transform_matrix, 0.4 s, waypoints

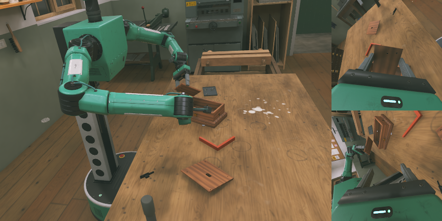R 562 -376 271, -16 81 -56, 17 -54 -83, 81. L 493 37 205, 15 -80 -58, -74 30 -61, 74. Base. Camera 738 -1306 801, -23 85 -48, 97 21 -10
right matrix: 0.974 0.165 -0.158 0.562 0.223 -0.536 0.814 -0.376 0.050 -0.828 -0.559 0.271; gripper: 0.081
left matrix: -0.658 -0.737 0.154 0.493 -0.522 0.300 -0.798 0.037 0.542 -0.606 -0.582 0.205; gripper: 0.074
base: 0.000 0.000 0.000

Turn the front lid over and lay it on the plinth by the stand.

right matrix: 0.983 0.000 -0.181 0.571 0.170 -0.355 0.919 -0.271 -0.064 -0.935 -0.349 0.272; gripper: 0.086
left matrix: -0.891 -0.410 0.194 0.512 -0.244 0.073 -0.967 -0.048 0.382 -0.909 -0.166 0.242; gripper: 0.064
